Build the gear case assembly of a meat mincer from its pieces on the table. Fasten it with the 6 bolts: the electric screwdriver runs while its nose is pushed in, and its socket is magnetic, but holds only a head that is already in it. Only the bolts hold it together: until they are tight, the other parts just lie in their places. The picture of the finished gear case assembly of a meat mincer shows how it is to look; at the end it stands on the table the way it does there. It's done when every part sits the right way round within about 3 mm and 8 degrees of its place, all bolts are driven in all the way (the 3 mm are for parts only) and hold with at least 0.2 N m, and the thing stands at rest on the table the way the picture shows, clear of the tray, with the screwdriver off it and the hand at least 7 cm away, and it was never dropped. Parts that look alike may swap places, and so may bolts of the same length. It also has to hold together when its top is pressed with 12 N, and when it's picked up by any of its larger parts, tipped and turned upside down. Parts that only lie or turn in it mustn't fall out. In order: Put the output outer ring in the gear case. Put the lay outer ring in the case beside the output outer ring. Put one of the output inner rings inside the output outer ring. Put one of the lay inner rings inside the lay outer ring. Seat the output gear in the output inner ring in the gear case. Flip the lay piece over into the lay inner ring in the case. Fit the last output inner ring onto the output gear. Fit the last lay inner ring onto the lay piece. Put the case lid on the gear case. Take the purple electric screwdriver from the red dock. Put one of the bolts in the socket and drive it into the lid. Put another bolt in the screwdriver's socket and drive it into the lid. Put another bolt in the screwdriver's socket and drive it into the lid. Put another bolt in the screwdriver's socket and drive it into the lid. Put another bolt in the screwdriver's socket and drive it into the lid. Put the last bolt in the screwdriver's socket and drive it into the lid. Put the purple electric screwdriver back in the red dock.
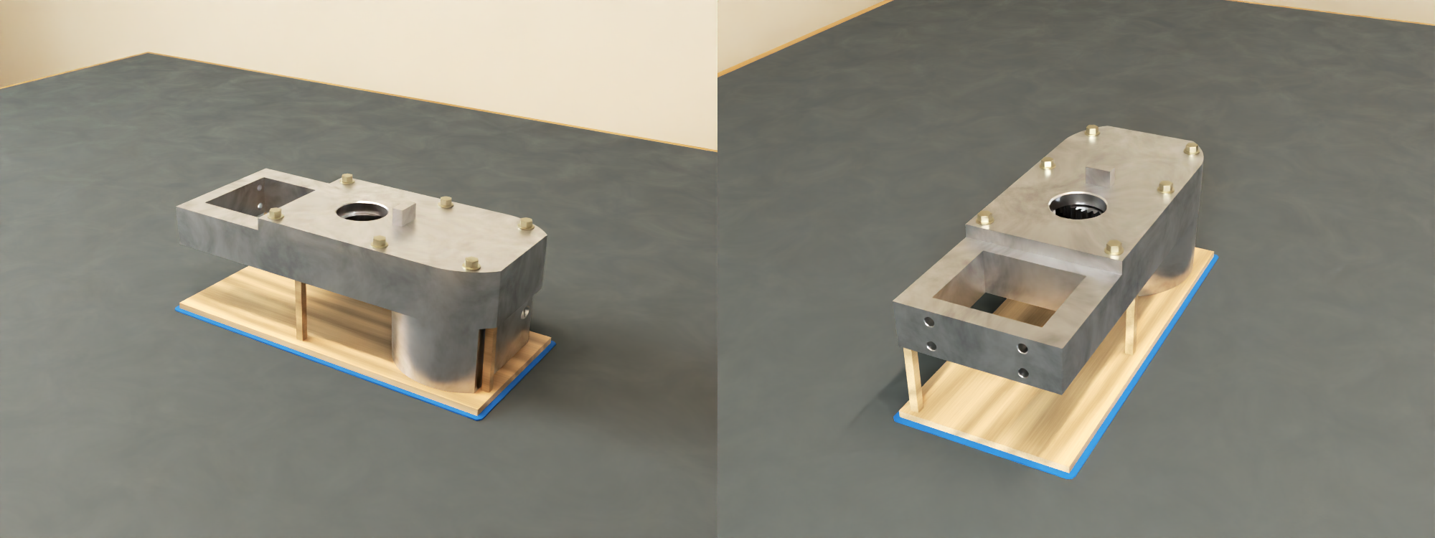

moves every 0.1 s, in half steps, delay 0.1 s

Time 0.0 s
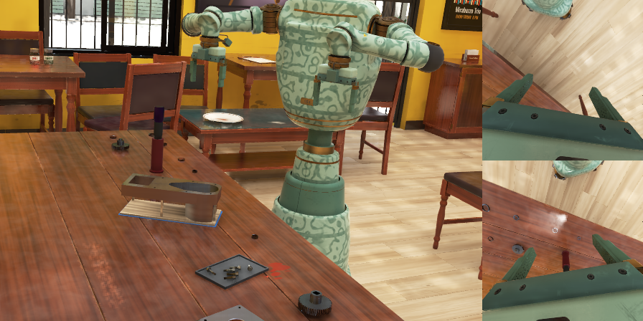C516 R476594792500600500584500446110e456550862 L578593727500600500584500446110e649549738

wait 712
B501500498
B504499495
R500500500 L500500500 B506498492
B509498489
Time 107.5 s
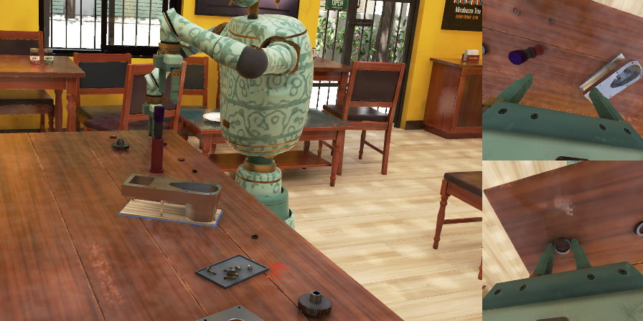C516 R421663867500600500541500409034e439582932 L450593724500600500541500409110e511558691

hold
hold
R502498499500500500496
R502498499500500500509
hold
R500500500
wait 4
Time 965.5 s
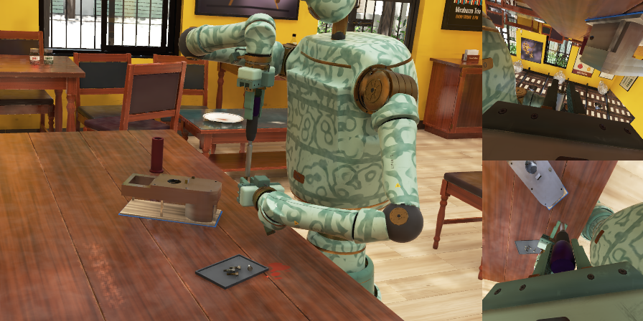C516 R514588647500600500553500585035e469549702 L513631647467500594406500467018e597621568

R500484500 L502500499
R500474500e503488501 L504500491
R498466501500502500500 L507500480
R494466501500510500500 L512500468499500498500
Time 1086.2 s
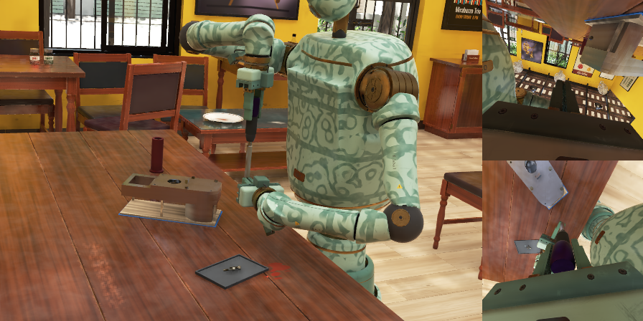C516 R513588647501600500553500585035e469545704 L513632647468500595405499468006e598623572

hold
L502500499
hold
hold
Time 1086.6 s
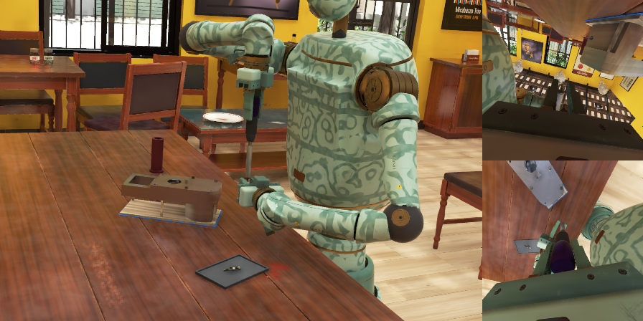C516 R513588647502600499553500585035e469546704 L513632647468500595405500468018e598623572

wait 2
R501496502
R501490502501500502500
R500484500
R500476500 L503498494
R500468500500502500500 L506498485
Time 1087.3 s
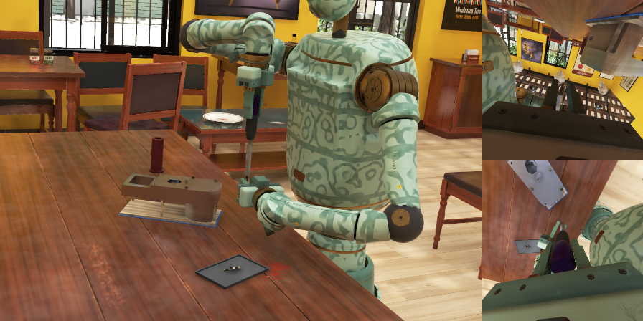C516 R513587647501600500553500585035e470544704 L513632647468500595405500468018e598623572

R489464501500510500500 L511498469498500501500
R476464502500520500500 L513498457495500503500
R456470503498534501500 L512500450488500507500
R439478506500546500500 L507500451478502514500
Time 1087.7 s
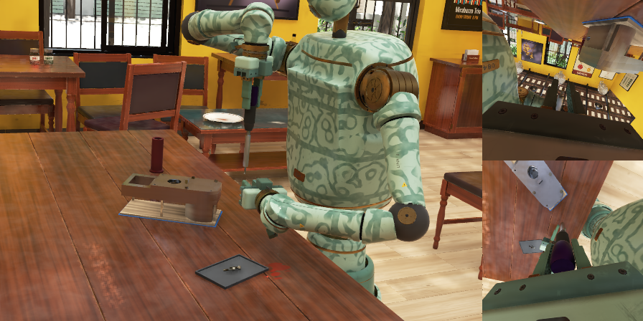C516 R511580647501600500559499581035e470538706 L514631640467501595405498467018e601620569

R429486507500554500500e496488539 L501500452466506521500
R423490505500558500500 L498500454457508526500
R421496506501558502500 L494504455454512529500
R420502507501560502500 L493508454453514530491
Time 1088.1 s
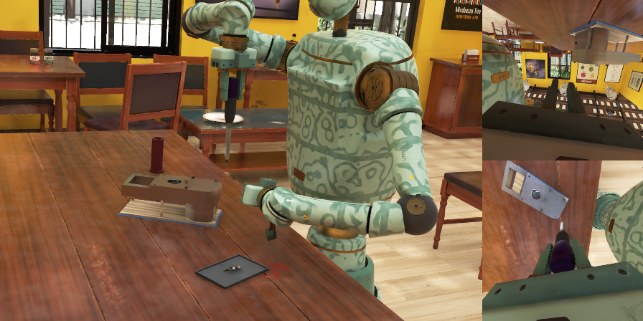C516 R496577648501600499584499554035e470535715 L515631630469518593406479473018e602613561

R420506507499560503500 L491508455452518528500
R420508507498558501500 L491510455453520526500
R421510509498558501500 L493512454453524526500
R422514508500560500500 L493514454454528525500
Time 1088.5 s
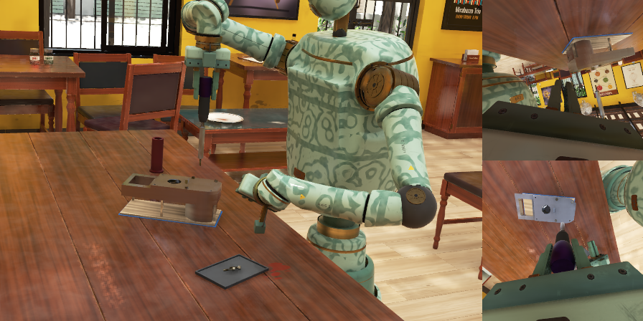C516 R479578649500600499599500513035e469534721 L513633621474544586411454497008e598607555

R424518507501560502500e497512506 L495514453453530523500
R425522504501558502500 L495516453454532520500e469480480
R431526503498554501500 L494518451456536519500
R443524504498550501500 L494516451457538517500
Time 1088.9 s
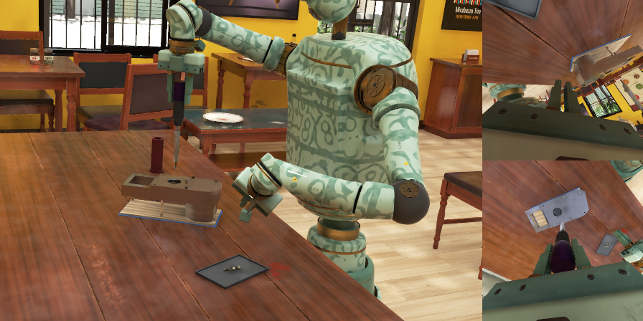C516 R462583650500600500595500470035e468536723 L512637611482567572423444532008e592603551

R457532505501540502500 L498520454458540514500
R469528501501528502500 L494518451458542514500
R484520500498514501500 L494520451460544510500
R496512502 L497520452460546506500
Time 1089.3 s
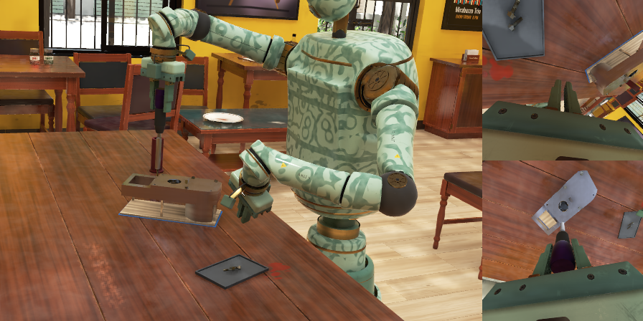C516 R452589651499600499582500443035e468538722 L511640601491585552445452568008e584600550

L497520452462548502500
L497520452463548499500
L497522452467550498500
L498522454468550495500
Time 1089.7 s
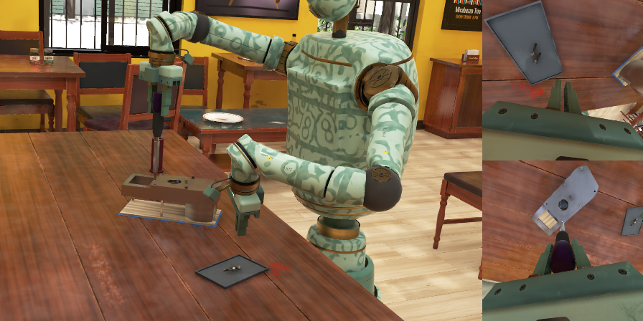C516 R451591651499600499581500441035e467539723 L510645591503596528474474593008e576598550

L499520460471544493500
L497516465475538491500
L497512474483528493500
L500508484488518495500
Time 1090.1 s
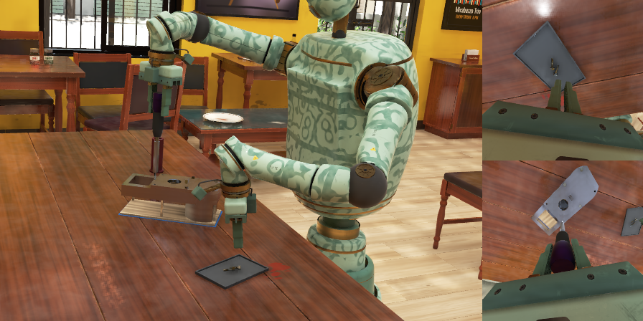C516 R451591651499600499581500441035e467539723 L509649582514599505506494600008e569597552

hold
hold
L500500500500500500500
hold
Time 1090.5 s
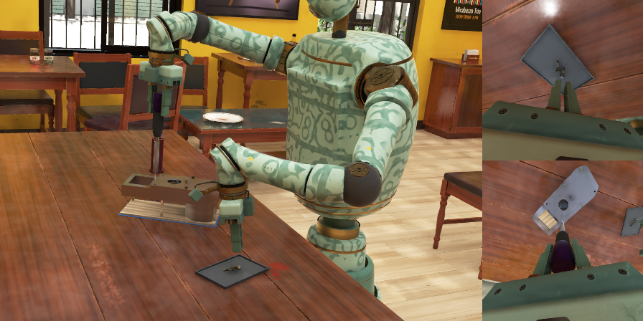C516 R451591651499600499581500442035e467539723 L509651580516599499514499599008e567597553

hold
L503498501
hold
hold
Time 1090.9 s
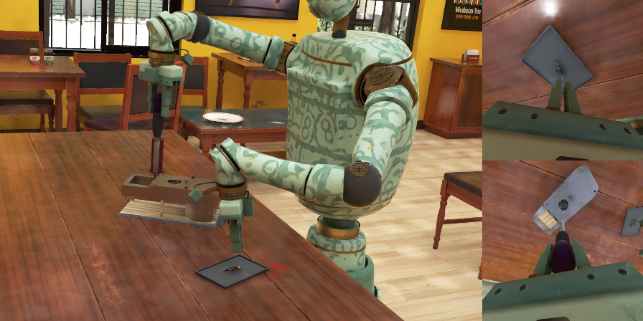C516 R451591651499600499581500442035e467539723 L509651580516599499514499599008e567597553

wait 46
R501500502
R500506500
R500510500
R502510499
R503506501
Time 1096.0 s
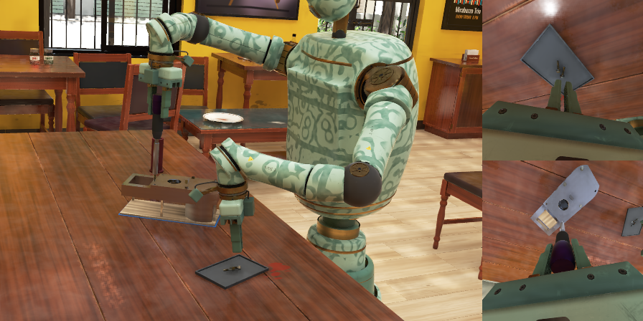C516 R451593651499600499581500442035e467540722 L509651580516599499514499599008e567597553

R503504501
hold
R501500502
R501500502
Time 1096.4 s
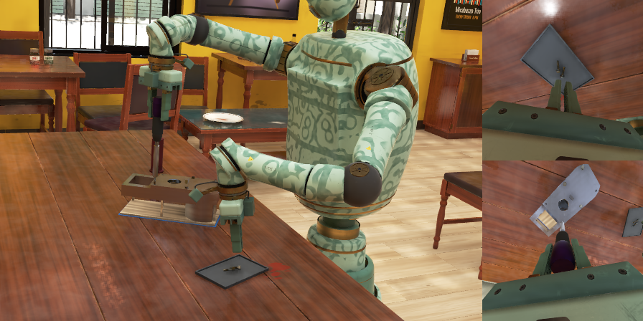C516 R451594651499600499581500442035e467541723 L509651580516599499514499599008e567597553

hold
R502500499
hold
hold
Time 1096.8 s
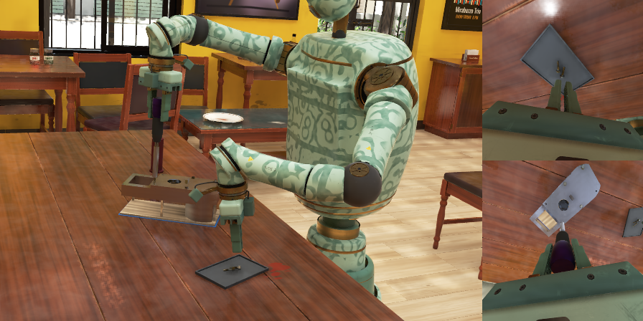C516 R451595651499600499581500442035e467541723 L509651580516599499514499599008e567597553

hold
hold
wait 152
R501498502 L499504503
R501502502 L497516506
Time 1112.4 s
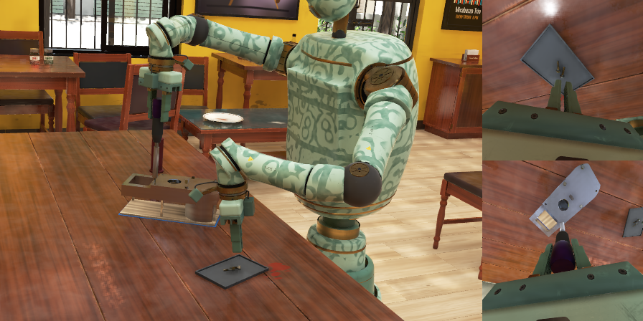C516 R451595651499600499581500442035e467541722 L509651580516599499514499599008e567597553

R503506501 L492528511
R503508501 L491538512500498500500
R501508502 L494536510
R501508502 L498528505498498501500
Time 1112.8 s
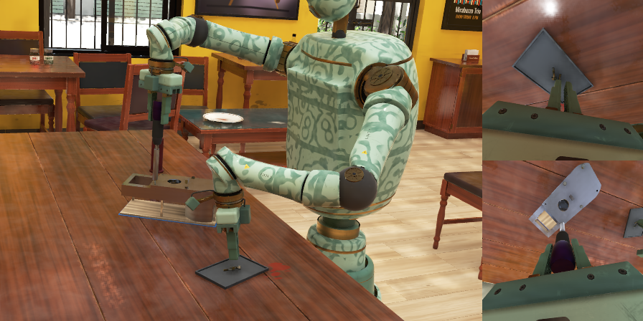C516 R451597651499600499581500442035e467542723 L507657581517599499513499599008e566600555

R501506502 L501518502
R501504502 L503510501
R500504500 L502504499
L500502496
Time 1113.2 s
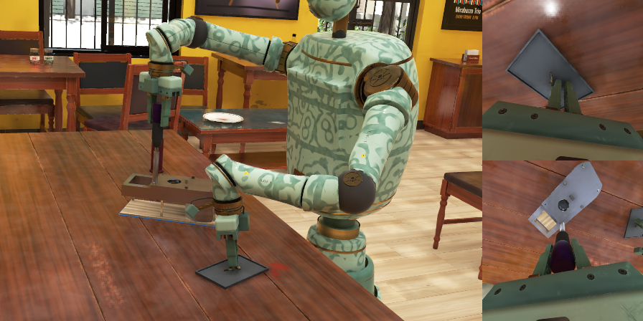C516 R451598651499600498581500442035e466543723 L507661582516599498513500599008e566603557

R503504501 L497500490
R503506501 L498498488
L498500488
R500504500 L500500487
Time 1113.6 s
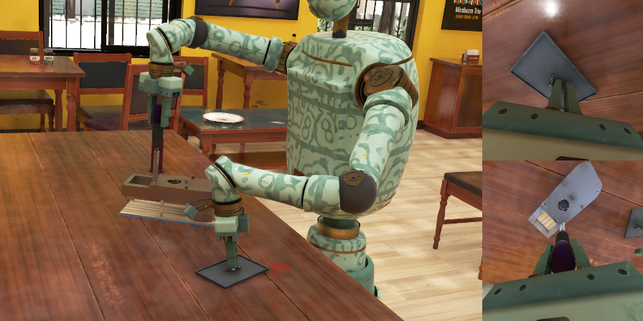C516 R451599651499600498581500442035e466544723 L507661580516599498513500599008e566603557

R500504500 L501498488
L500498491
R503506501
hold
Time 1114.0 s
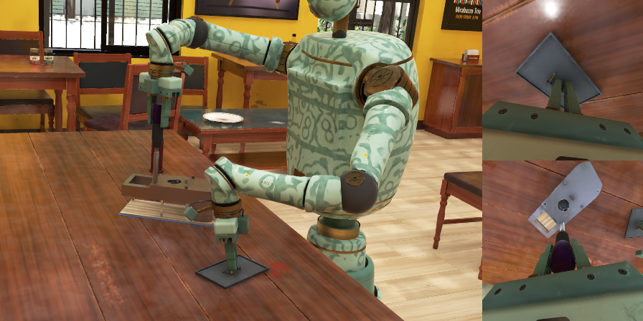C516 R451599651499600499581500442035e466544723 L507661578516599498513500599008e567602556

R501506502 L501498506
L504498512
L504500512
L502502508
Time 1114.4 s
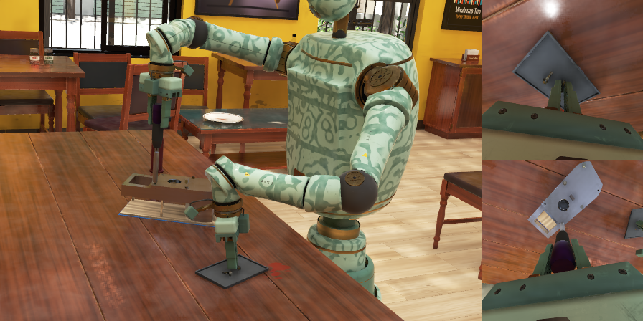C516 R451599651499600498581500442035e466544723 L507661579516599498513500599008e567602556

R500506500 L500504504
L501506502
L503508501
R501506502
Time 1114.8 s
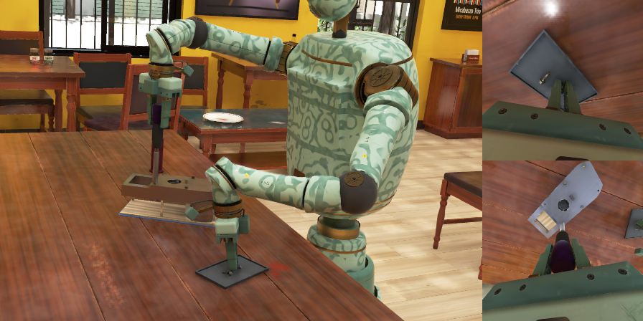C516 R451599651499600498581500442035e466544723 L507662580516599498513500599008e567603557

R503506501
L501500502
R500506500 L502500504
hold
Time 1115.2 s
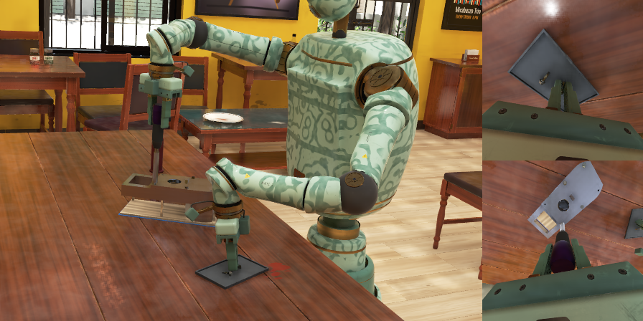C516 R451599651499600498581500442035e466544723 L507662580516599498513500599008e567603557

R500508500 L502500504
hold
L501500502500500500493
hold
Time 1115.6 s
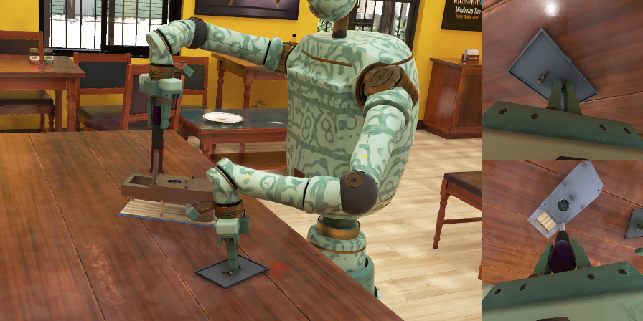C516 R451599651499600499581500442035e466544723 L508662581516599498513500599007e567603557

hold
hold
R501506502
hold
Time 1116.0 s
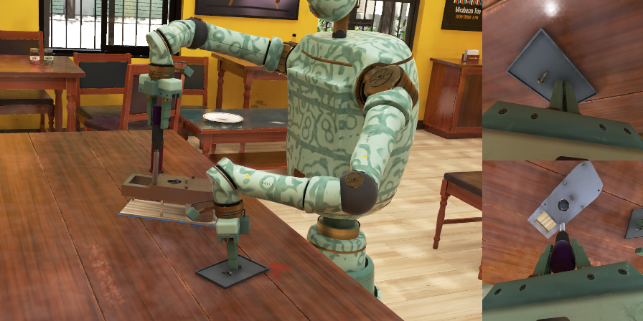C516 R451600651499600499581500442035e466544723 L508662581516599498513500599004e567603557

hold
R500506500
L500498500
L500492500
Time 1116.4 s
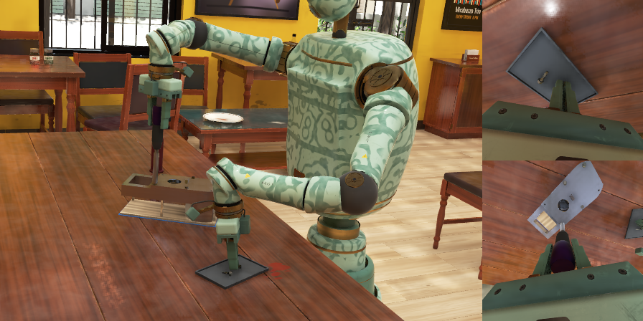C516 R451600651499600499581500442035e466544723 L508662581516599498513500599004e567603557

R500506500 L498484501e502498499
L499474503503498501500
R500506500 L501466511506490503500
L501460518510482506500
